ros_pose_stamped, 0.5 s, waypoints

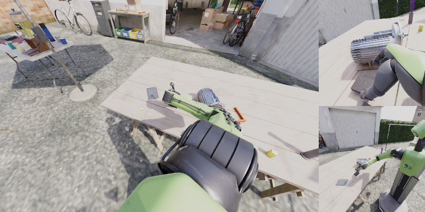R 328 -602 119, 31 -63 -71, -89 -46 2, 51, tips 15 2 124, 15 92 125, 6 44 74, -10 40 66. Base. Head -48 50. Camera 102 -58 687, 43 -48 -77, -74 -67 0
pose: {position: {x: 0.3278, y: -0.6015, z: 0.1189}, orientation: {x: 0.792, y: -0.479, z: 0.319, w: 0.203}}
gripper: {position: 0.0512}
thumb: {thumb_x: 0.0153, thumb_y: 0.0016, thumb_z: 0.1242}
index: {index_x: 0.0152, index_y: 0.0916, index_z: 0.1252}
middle: {middle_x: 0.0061, middle_y: 0.0439, middle_z: 0.0742}
ring: {ring_x: -0.0103, ring_y: 0.0401, ring_z: 0.0662}
base: {forward: 0.0000, left: 0.0000, turn_left: 0.000}
head: {pan: -0.838, tilt: 0.871}

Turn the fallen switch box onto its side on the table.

pose: {position: {x: 0.3278, y: -0.6015, z: 0.0809}, orientation: {x: 0.796, y: -0.472, z: 0.319, w: 0.202}}
gripper: {position: 0.0510}
thumb: {thumb_x: 0.0153, thumb_y: 0.0017, thumb_z: 0.1242}
index: {index_x: 0.0153, index_y: 0.0918, index_z: 0.1254}
middle: {middle_x: 0.0060, middle_y: 0.0433, middle_z: 0.0748}
ring: {ring_x: -0.0103, ring_y: 0.0400, ring_z: 0.0665}
base: {forward: -0.0001, left: 0.0000, turn_left: 0.000}
head: {pan: -0.822, tilt: 0.878}
